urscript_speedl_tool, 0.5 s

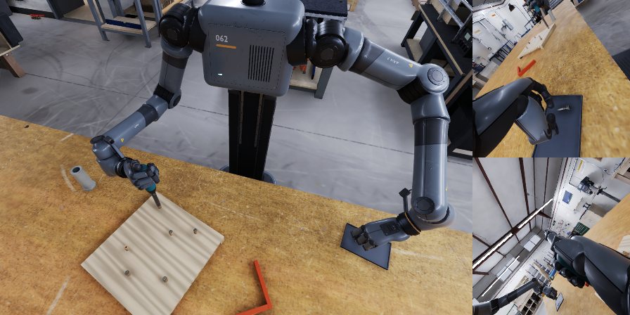R -202 529 413, 96 -22 16, 12 -18 -98, 0, tips 69 94 79, 24 40 80, 6 36 75, -12 29 66. L 431 748 286, 0 100 0, 99 0 16, 2, tips 17 -34 108, 25 -60 109, 6 -44 75, -13 -40 67. Base. Camera 1542, 1 76 65, 100 -2 0

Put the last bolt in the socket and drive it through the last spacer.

speedl(in_tool([0.044, 0.006, 0.010, 0.00, 0.00, 0.00]), a=5) # right
rq_move(255) # right
set_thumb([0.000, 0.000, 0.000]) # right
set_index([0.000, 0.000, 0.000]) # right
set_middle([0.000, 0.000, 0.000]) # right
set_ring([0.000, 0.000, 0.000]) # right
speedl(in_tool([0.000, 0.000, 0.000, 0.00, 0.00, 0.00]), a=5) # left
rq_move(251) # left
set_thumb([0.000, 0.000, 0.000]) # left
set_index([0.000, 0.000, 0.000]) # left
set_middle([0.000, 0.000, 0.000]) # left
set_ring([0.000, 0.000, 0.000]) # left
set_base([0.000, 0.000, 0.000])
